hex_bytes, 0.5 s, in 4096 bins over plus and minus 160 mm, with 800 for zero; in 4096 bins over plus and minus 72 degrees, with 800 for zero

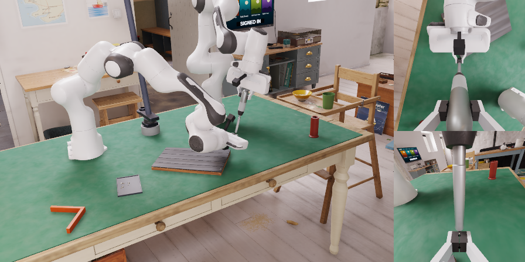R 131 701 1624, 60 24 77, 75 16 -64, 1. L 181 516 1636, -23 97 -3, -75 -16 64, 30. Camera 797, -2 38 92, 100 5 0

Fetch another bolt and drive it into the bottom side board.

83080380B800800800FFF800800800800800800FF5
